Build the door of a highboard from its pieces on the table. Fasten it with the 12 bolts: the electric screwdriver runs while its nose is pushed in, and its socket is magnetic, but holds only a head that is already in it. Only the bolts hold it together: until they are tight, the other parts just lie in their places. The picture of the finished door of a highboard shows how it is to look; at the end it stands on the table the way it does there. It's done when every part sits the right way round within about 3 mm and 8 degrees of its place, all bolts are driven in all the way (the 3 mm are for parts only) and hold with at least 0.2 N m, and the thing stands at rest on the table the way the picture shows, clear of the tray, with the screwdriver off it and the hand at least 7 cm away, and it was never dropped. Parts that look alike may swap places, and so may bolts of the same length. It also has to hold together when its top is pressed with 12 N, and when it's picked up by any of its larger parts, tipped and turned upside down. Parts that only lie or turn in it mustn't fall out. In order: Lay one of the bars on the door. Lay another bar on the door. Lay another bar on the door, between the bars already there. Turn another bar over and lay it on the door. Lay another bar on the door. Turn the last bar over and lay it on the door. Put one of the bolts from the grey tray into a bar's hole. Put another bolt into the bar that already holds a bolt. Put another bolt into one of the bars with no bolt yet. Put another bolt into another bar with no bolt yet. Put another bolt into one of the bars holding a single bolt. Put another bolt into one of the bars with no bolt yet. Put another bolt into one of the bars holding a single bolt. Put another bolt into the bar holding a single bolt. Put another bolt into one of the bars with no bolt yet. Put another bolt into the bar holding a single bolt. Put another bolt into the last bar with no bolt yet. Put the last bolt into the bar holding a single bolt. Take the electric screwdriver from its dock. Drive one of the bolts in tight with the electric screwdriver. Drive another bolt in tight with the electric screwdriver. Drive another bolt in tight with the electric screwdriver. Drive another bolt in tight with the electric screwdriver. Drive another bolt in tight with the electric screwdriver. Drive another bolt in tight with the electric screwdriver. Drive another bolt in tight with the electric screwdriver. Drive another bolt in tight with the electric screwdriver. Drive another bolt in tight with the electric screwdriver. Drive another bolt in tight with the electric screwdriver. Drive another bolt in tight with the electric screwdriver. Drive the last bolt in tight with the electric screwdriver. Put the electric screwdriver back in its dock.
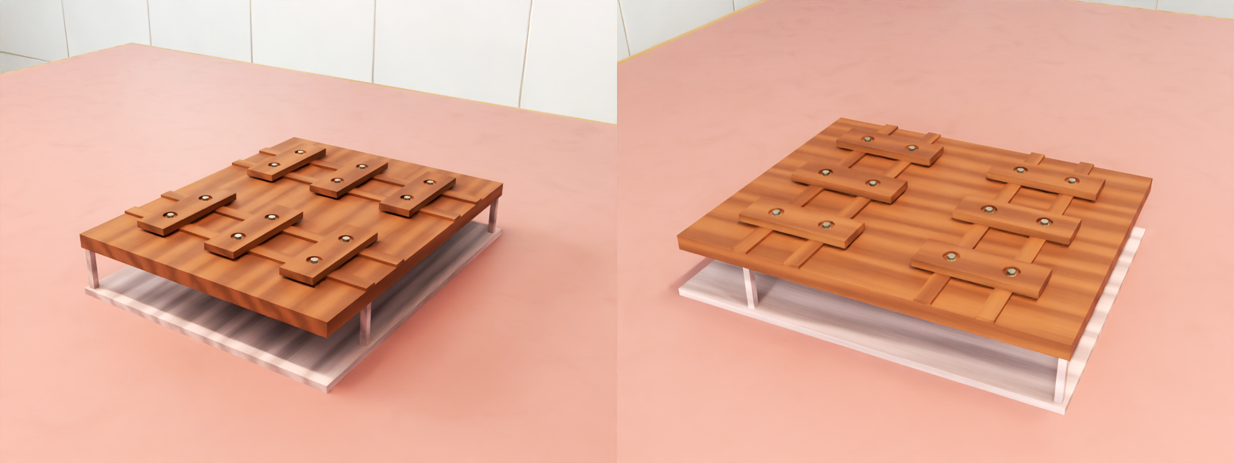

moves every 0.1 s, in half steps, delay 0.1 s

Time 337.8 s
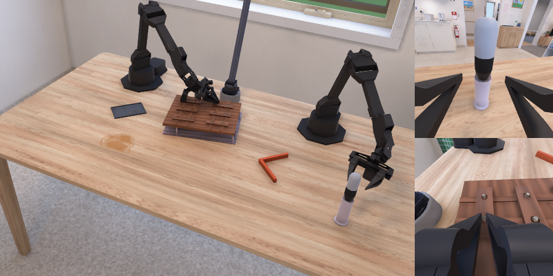C536 R524752663575565487482501402006 L641736512442527423420498560062

R510498508
R508498508
R503498505
R500500502
hold
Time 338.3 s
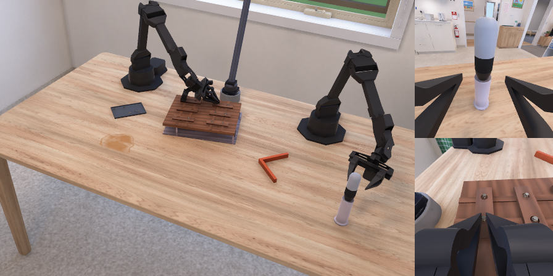C536 R524753662575565486481501402006 L641736512442527423420498560062

hold
hold
hold
hold
hold
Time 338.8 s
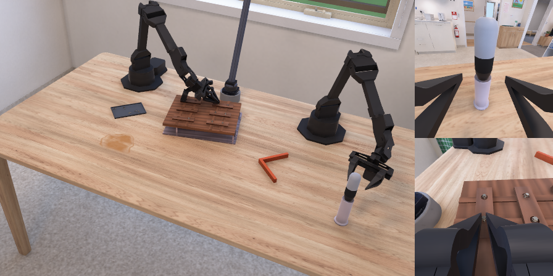C536 R524753662575565486481501402006 L641736512442527423420498560062

hold
hold
hold
hold
hold
